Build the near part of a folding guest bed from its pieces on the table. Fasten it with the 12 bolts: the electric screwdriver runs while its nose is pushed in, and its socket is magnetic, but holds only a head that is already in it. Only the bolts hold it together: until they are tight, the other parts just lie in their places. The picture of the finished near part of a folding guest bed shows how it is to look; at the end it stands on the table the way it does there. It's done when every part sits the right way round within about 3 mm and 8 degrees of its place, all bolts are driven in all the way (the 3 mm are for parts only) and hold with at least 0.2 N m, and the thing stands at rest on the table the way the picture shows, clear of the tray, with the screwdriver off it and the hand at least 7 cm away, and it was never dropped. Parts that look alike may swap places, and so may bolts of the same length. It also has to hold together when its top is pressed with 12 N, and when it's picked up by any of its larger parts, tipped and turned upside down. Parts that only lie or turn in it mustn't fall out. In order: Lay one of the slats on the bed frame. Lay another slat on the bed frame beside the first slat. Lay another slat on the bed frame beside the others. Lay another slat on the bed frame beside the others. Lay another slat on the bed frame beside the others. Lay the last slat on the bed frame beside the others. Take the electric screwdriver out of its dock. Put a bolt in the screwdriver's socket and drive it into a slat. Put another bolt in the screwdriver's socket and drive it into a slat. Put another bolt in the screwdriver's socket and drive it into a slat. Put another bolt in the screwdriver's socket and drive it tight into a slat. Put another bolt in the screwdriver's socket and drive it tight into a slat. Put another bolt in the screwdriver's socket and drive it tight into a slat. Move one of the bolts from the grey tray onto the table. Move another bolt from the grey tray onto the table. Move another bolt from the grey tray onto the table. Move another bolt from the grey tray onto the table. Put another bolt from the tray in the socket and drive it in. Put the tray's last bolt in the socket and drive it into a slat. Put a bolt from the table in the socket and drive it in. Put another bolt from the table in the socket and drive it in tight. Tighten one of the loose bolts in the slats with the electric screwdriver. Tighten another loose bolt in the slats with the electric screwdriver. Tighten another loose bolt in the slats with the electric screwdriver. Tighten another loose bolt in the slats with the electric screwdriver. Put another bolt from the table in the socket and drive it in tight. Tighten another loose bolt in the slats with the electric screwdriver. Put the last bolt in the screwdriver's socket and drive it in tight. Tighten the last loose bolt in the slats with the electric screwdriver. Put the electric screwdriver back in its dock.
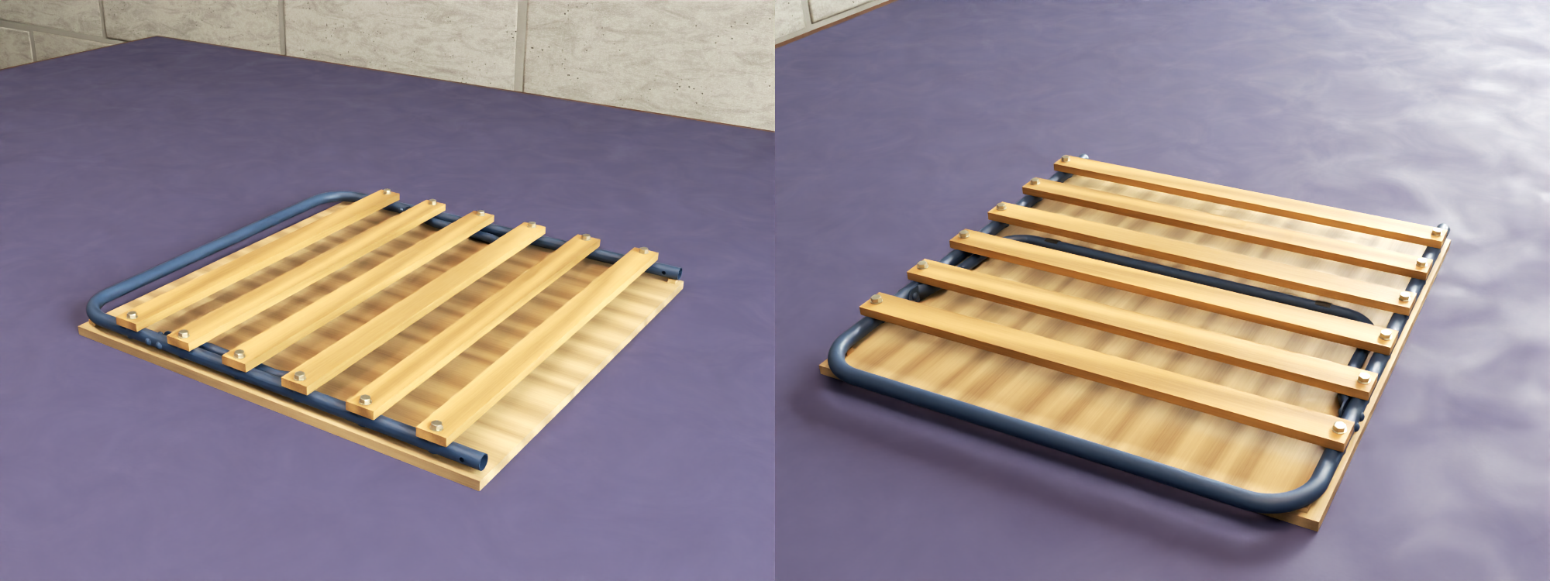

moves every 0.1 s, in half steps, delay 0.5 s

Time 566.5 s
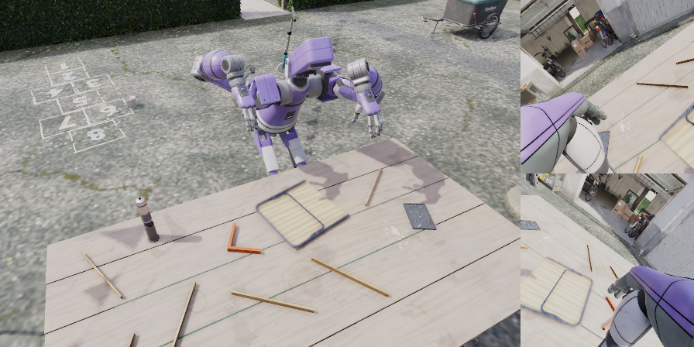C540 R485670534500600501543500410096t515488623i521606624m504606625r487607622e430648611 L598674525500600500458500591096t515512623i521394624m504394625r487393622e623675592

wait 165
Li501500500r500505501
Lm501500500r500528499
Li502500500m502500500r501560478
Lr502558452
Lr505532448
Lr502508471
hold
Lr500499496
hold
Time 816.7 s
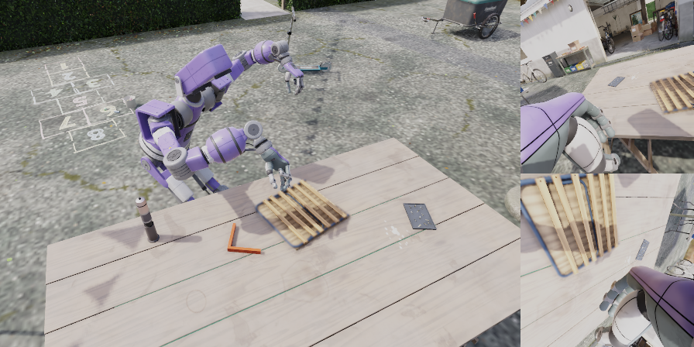C540 R511699465511542410577554535024t515527625i524566625m506567625r490541566e422683479 L537687633495597476418509556024t515473624i524434625m507433625r490460566e470675704

B503506488
B506512477
B510518466
B513524456
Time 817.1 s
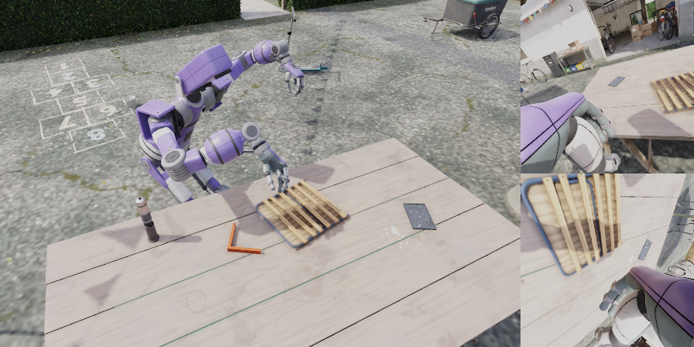C540 R511700465511543410577554534024t515527625i524566625m506567625r490541566e422683479 L537687633495597476418509556024t515473624i524434625m507433625r490460566e470675704

B515528448
B516530441
B518533435
B520535431
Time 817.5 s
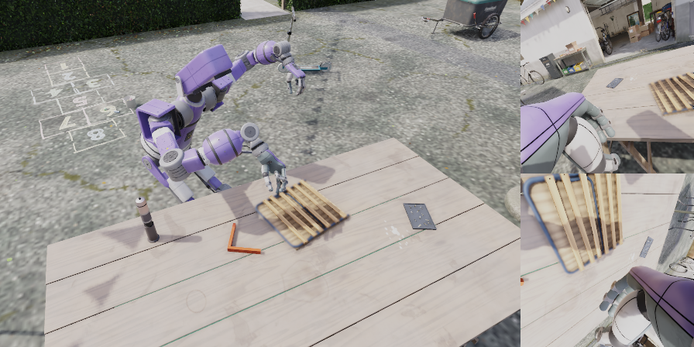C540 R507699462506543410579554531024t515527625i524566625m506567625r490541566e418683480 L541687628494597476421510560024t515473624i524434625m507433625r490460566e481675702

B520536431
B520535431
B519534434
B518532437
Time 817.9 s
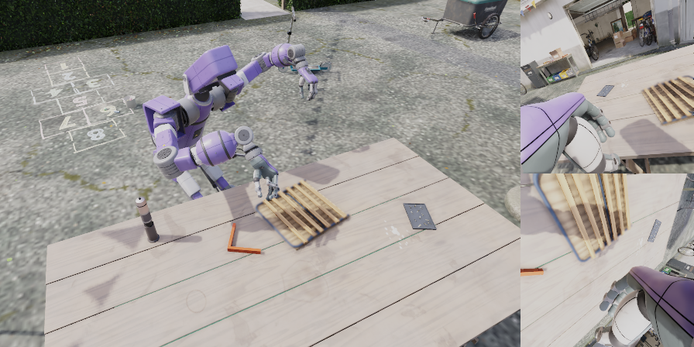C540 R496699453492543410583554518024t515527625i524566625m506567625r490541566e410683485 L555687611490597478431509572024t515473624i524434625m507433625r490460566e509675693

B516529444
B514525451
B511519462
B508515471
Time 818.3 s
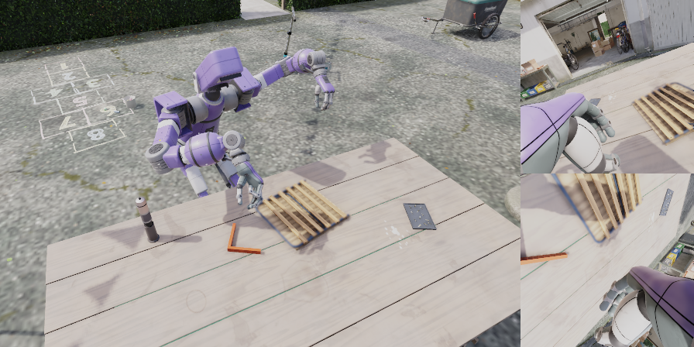C540 R479699444474543413584554501024t515527625i524566625m506567625r490541566e401683492 L569687587486597480447509584024t515473624i524434625m507433625r490460566e540675676

B504509482
B501504492
B500504494
B499508487
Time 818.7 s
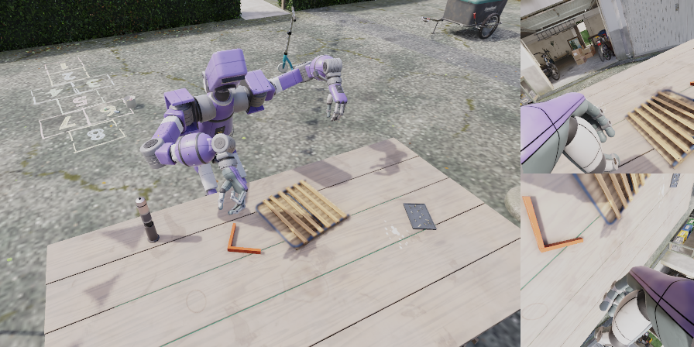C540 R464699439461543419583554488024t515527625i524566625m506567625r490541566e396683499 L577688566482597483461509592024t515473624i524434625m507433625r490460566e560675660

B498514477
B497519467
B497524459
B497529452
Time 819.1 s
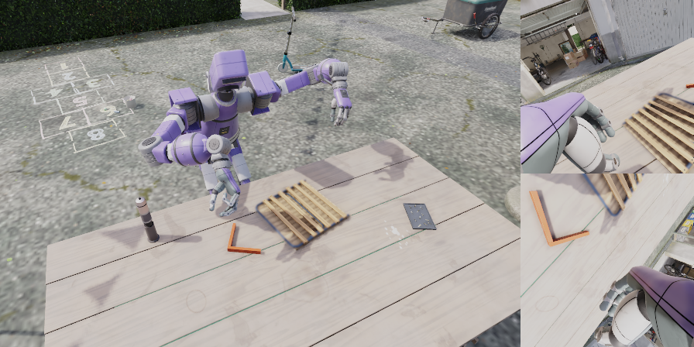C540 R459699438457543421583554484024t515527625i524566625m506567625r490541566e394683501 L578687560482597484465509593024t515473624i524434625m507433625r490460566e564675656

B497532447
B496535442
B496536439
B496537437
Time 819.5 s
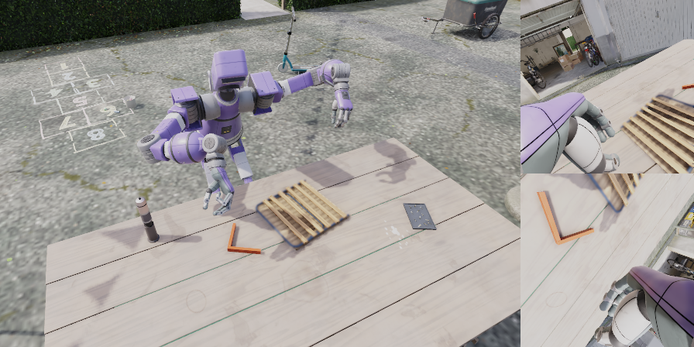C540 R451699441451543424581554477024t515527625i524566625m506567625r490541566e390683510 L578687553481597485473509596024t515473624i524434625m507433625r490460566e574675649

B497538436
B497537439
B497536440
B496533444
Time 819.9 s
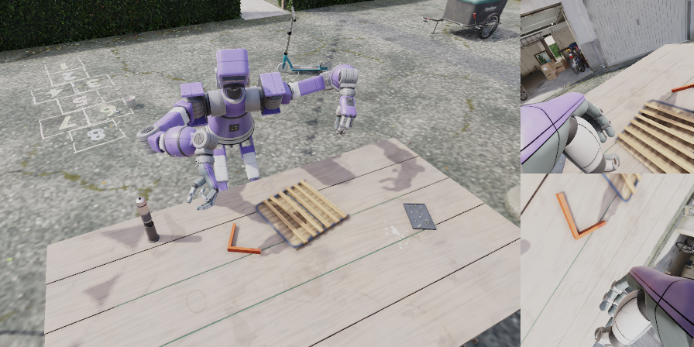C540 R435699449439543433577554465024t515527625i524566625m506567625r490541566e386683527 L579687539478597488488509599024t515473624i524434625m507433625r490460566e590675634

B496529450
B497525458
B498520466
B498515474
